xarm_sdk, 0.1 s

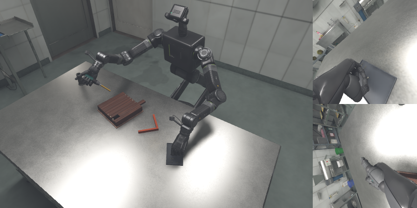R 796 -209 241, 88 47 2, 26 -43 -86, 0, tips 65 95 80, 22 43 70, 5 42 71, -11 40 70, -29 46 72. L 651 481 12, 0 0 -100, -98 -21 0, 0, tips 18 -40 106, 19 -53 108, 7 -44 65, -10 -43 57, -22 -42 52. Base. Camera 1242 891 1059, -53 -51 -68, -70 72 1
right.set_servo_cartesian([796.2, -209.1, 241.4, -88.3, -30.2, -62.6])
right.set_gripper_position(0)
right.move_thumb(65.5, 94.8, 79.9)
right.move_index(22.3, 43.3, 70.5)
right.move_middle(4.9, 42.3, 70.6)
right.move_ring(-11.2, 39.9, 69.7)
right.move_little(-29.0, 46.1, 72.1)
left.set_servo_cartesian([651.4, 480.9, 11.8, 180.0, -0.1, -77.9])
left.set_gripper_position(0)
left.move_thumb(17.5, -40.2, 106.1)
left.move_index(19.4, -52.5, 108.0)
left.move_middle(6.7, -44.2, 64.5)
left.move_ring(-9.8, -42.7, 57.1)
left.move_little(-21.9, -41.6, 52.1)
base.move(0.0, 0.0, 0.0)

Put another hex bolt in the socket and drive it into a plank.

right.set_servo_cartesian([795.3, -203.1, 247.3, -87.5, -31.0, -62.5])
right.move_thumb(64.3, 95.5, 80.0)
right.move_index(22.3, 44.7, 67.4)
right.move_middle(5.0, 43.4, 66.7)
right.move_ring(-11.4, 41.1, 66.5)
right.move_little(-29.1, 46.2, 71.0)
left.set_servo_cartesian([651.1, 480.4, 21.0, 180.0, -0.1, -77.9])
left.move_thumb(17.8, -43.2, 104.8)
left.move_index(20.0, -48.7, 105.8)
left.move_middle(6.6, -44.3, 64.6)
left.move_ring(-9.9, -42.8, 56.9)
left.move_little(-21.6, -41.7, 52.3)
base.move(0.1, 0.0, 0.0)
